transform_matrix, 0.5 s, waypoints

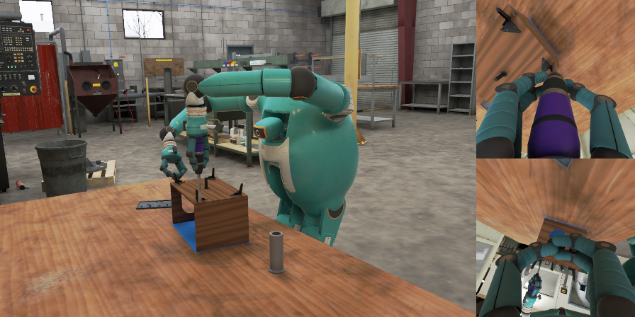R 434 -267 892, 21 72 -67, -96 0 -29, 0, tips 0 -5 128, 12 4 130, -12 4 130. L 544 183 1042, 2 -2 -100, 77 64 0, 21, tips 0 19 144, 12 -20 146, -12 -18 145. Base. Camera 1099 1338 1319, -51 -84 -20, -85 52 -3
right matrix: 0.209 -0.956 0.206 0.434 -0.699 0.001 0.715 -0.267 -0.684 -0.293 -0.668 0.892; gripper: 0.000; thumb: 0.000 -0.005 0.128; index: 0.012 0.004 0.130; middle: -0.012 0.004 0.130
left matrix: -0.642 0.766 0.019 0.544 0.766 0.642 -0.017 0.183 -0.025 0.004 -1.000 1.042; gripper: 0.021; thumb: 0.000 0.019 0.144; index: 0.012 -0.020 0.146; middle: -0.012 -0.018 0.145
base: 0.000 0.000 0.000

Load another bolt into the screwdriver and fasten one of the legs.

right matrix: 0.875 -0.437 0.207 0.419 -0.350 -0.279 0.894 -0.234 -0.333 -0.855 -0.397 0.913; thumb: 0.000 -0.002 0.126; index: 0.012 0.001 0.129; middle: -0.012 0.002 0.129
left matrix: -0.642 0.766 0.020 0.544 0.766 0.642 -0.016 0.184 -0.025 0.005 -1.000 1.037; gripper: 0.006; thumb: 0.000 -0.010 0.130; index: 0.012 0.006 0.134; middle: -0.012 0.004 0.136
